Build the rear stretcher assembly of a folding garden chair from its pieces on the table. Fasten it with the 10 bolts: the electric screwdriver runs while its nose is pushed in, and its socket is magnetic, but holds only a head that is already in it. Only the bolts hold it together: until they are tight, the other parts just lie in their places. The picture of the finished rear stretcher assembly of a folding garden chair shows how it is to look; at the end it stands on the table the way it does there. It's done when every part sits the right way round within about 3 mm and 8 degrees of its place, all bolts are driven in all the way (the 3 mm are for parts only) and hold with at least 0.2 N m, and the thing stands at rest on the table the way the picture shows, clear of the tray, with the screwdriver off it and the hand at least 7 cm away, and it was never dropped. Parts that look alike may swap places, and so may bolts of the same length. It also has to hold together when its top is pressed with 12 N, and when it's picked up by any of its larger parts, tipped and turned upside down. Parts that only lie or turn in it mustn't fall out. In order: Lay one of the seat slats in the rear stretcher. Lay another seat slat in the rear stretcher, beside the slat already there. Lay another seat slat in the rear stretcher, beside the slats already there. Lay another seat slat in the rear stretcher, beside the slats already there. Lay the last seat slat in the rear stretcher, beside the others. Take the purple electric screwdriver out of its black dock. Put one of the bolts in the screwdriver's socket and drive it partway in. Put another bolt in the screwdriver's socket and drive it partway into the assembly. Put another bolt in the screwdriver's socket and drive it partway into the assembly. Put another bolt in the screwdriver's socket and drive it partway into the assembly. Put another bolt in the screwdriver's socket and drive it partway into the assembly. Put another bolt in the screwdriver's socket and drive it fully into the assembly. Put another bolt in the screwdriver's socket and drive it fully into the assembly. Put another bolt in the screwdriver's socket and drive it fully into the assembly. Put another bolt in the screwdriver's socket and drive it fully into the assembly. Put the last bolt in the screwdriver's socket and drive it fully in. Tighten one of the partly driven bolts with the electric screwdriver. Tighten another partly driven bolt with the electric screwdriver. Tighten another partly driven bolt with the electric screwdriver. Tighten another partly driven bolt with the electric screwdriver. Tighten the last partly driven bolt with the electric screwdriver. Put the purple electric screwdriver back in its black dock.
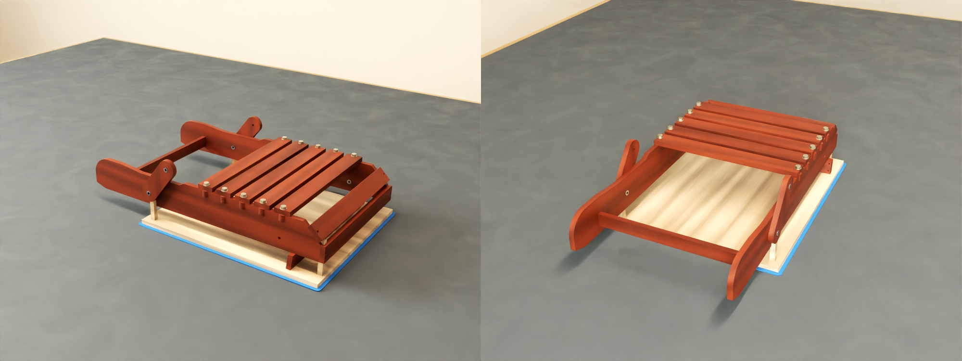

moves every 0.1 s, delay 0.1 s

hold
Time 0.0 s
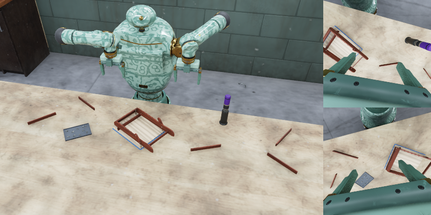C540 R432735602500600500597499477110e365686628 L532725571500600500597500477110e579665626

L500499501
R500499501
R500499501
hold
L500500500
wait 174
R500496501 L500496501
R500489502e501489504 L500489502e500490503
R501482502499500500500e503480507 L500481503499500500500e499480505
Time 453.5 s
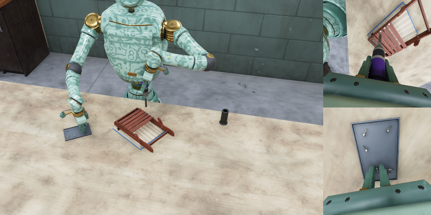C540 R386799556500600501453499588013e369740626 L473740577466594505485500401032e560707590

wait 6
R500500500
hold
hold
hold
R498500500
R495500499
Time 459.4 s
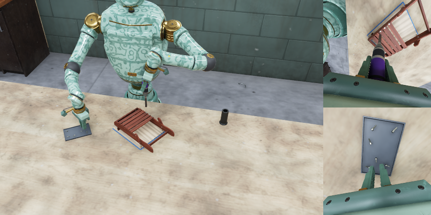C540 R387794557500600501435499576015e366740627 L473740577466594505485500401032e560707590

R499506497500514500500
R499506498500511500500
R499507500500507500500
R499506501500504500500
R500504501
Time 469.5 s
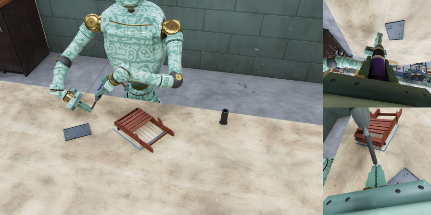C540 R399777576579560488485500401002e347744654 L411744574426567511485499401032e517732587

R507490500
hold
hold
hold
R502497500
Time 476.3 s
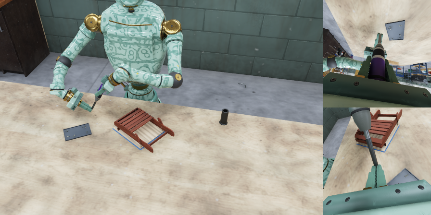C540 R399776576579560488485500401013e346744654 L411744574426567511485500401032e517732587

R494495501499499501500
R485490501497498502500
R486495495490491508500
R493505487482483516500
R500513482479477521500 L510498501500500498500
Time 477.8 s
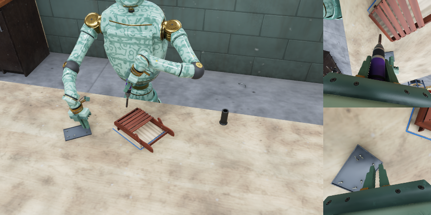C540 R394790554521598498593479470011e367736624 L450742579452587507485499401032e547715585

R500505488499479511500 L533501505499500491500
R499503493499488507500 L521506503499500494500
L510511502
L503509502
hold
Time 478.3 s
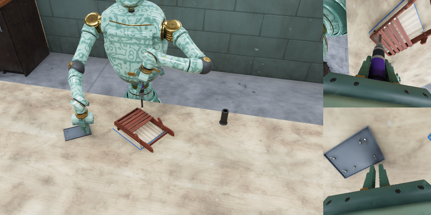C540 R393794547500600500599500510011e376732617 L468744581466594504485499401032e556711589

hold
hold
L500499500
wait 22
L501499501
L502501501
L504503501
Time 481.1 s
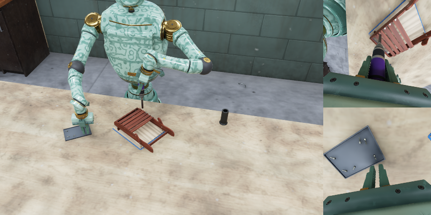C540 R393794547500600500600500510011e376732617 L468745581466594505485499401032e556712589

L503504501
L502503501
L500502501
L500501500
L500501500
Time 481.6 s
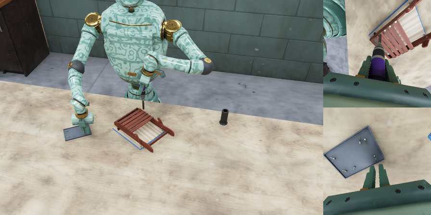C540 R393794547500600500600500510011e376732617 L469748582466594505485499401032e557713590

L500501501
L500502501
hold
hold
hold
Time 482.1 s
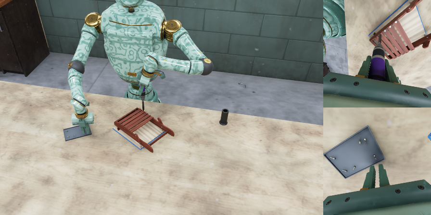C540 R393794547500600500600500510011e376732617 L469749582466594505485500401032e557714591

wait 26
L501500501
L501501501
L501501501
L500500500
L500500499
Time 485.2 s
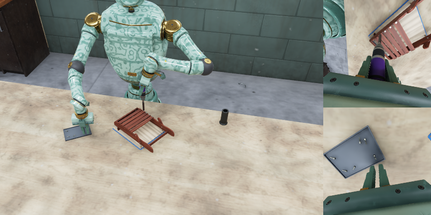C540 R393794547500600500600500510011e376732617 L469750582466594505485499401032e558714591

L501500500
hold
L501500503
L500500503
L498500502
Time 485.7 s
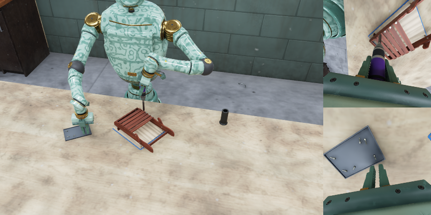C540 R393794547500600500600500510011e376732617 L469750582466594504485499401032e558714591

L498500500
R500499500 L499500498
L500500499500500500500
L501500500
hold
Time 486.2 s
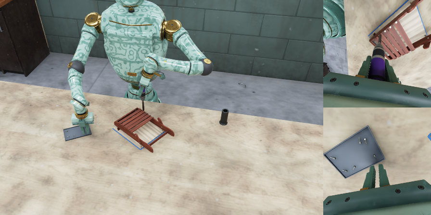C540 R393794547500600500600500510011e376732617 L469750582466594505485500401032e557714591

hold
hold
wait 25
L501501501
L501503501
L500505501
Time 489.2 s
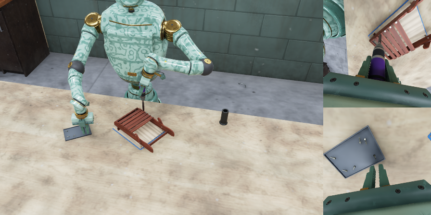C540 R393794547500600500600500510011e376732617 L469750582466594505485499401032e558714591

hold
hold
L501503501
hold
hold
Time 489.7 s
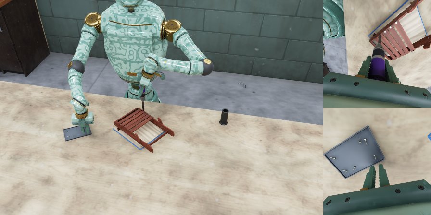C540 R393794547500600499600500510011e376732617 L469751582466594504485499401032e558715591

hold
hold
hold
L500504501
hold
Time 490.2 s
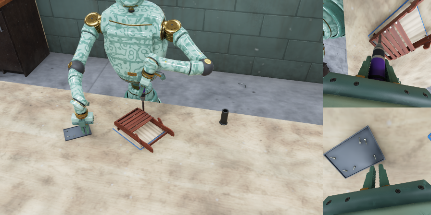C540 R393794547500600499600500510011e376732617 L469751582466594504485499401032e558715591

hold
hold
hold
L501504501
hold
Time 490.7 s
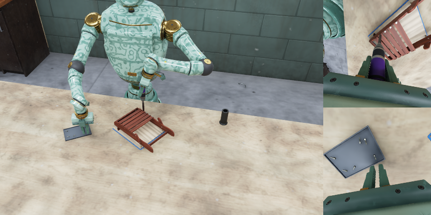C540 R393793547500600499600500510011e376732617 L469751582466594504485499401032e558715591

hold
L500501500
L500498500
L501498501500498499500
L501499501500496500500
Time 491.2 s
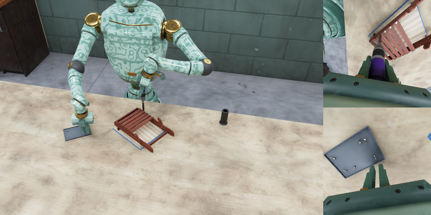C540 R393794547500600500600500510011e376732617 L469751582466594505485500401032e557715591

L501497500500496500500
L500494500
L500493501500501499500
L500495501500504499500
L500498501500505500500
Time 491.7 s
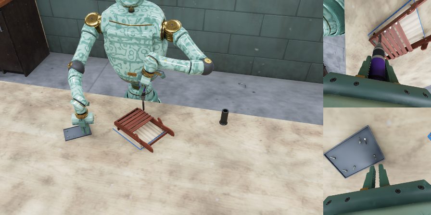C540 R393793547500600500600500510011e376732617 L469749581466594503489499401032e558713591

hold
hold
hold
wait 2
L500498501
L500488501
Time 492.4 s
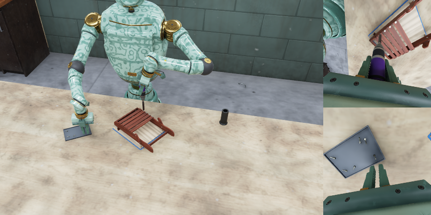C540 R393794547500600500600500510011e376732617 L469749582466594505485499401032e557713591

L500476501
L500475500
L500481500
L500489500
hold
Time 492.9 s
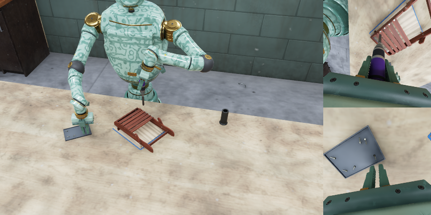C540 R393794547500600500600500510011e376732617 L469739581466594504485499401032e557707589

hold
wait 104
R500500502500499500500
R500504509500495500500
R499507514500491500500
R499508514500491499500
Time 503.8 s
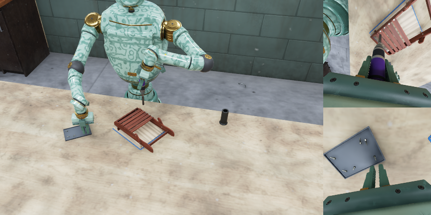C540 R393794549500600500599500513011e375733618 L469739581466594505485499401032e557707588

R499508511501494499500 L500498501
R500507506501497500500
R500505502
R500504501
R500503501
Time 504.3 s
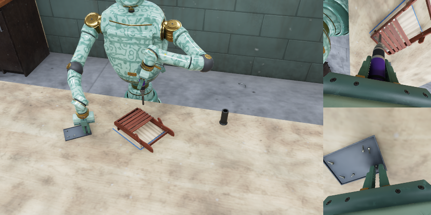C540 R392798553500600500597500523011e372736621 L469739581466594505485499401032e557707588

hold
hold
hold
R500500500499500500496
hold
R499499501500500500500
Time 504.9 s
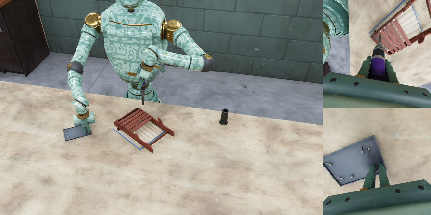C540 R392799553500600500597500523007e373737622 L469739581466594505485499401032e557707588

hold
R500499500
hold
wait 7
R499500502
R498499504
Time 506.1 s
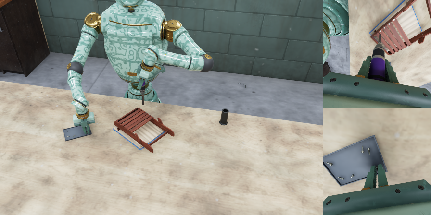C540 R392799553500600500597500523007e373737622 L469739581466594505485499401032e557707588

R498499506
R498499506
R499499505
hold
R499500501500500500505
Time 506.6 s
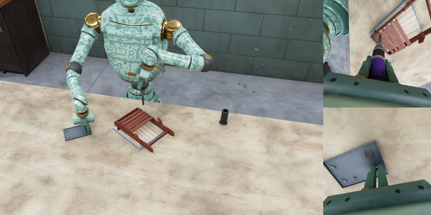C540 R391799555500600500597500523007e370738624 L469739582466594505485499401032e557707588

hold
hold
hold
R501496500
R501489498
R502486495500500500503
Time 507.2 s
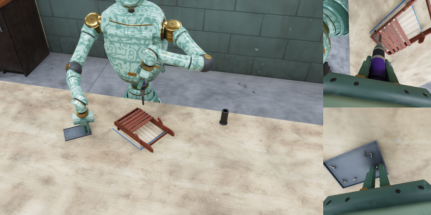C540 R391799555500600500597500523012e370738624 L469739581466594505485499401032e557707588

R502487490
R502491490
R502496495
R501499499500500500503
R500499501500500500497
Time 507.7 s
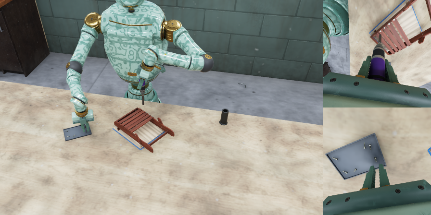C540 R392794551500600500597500523013e372735620 L469739581466594505485499401032e557707588

hold
hold
hold
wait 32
R499503502500503500500
R498509505500509500500
